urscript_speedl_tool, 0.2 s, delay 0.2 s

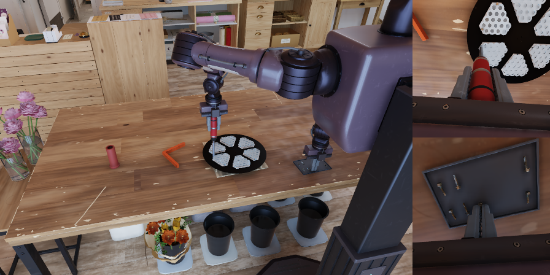R 485 869 988, 0 100 0, 99 0 11, 2. L 26 678 1041, 1 100 1, 98 -1 20, 29. Base. Camera 1644, -1 58 82, 100 1 0

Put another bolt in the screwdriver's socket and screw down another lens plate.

speedl(in_tool([0.000, 0.000, 0.000, 0.00, 0.00, 0.00]), a=5) # right
rq_move(255) # right
speedl(in_tool([0.001, 0.005, 0.002, 0.00, 0.00, 0.00]), a=5) # left
rq_move(254) # left
set_base([0.000, 0.000, 0.00])
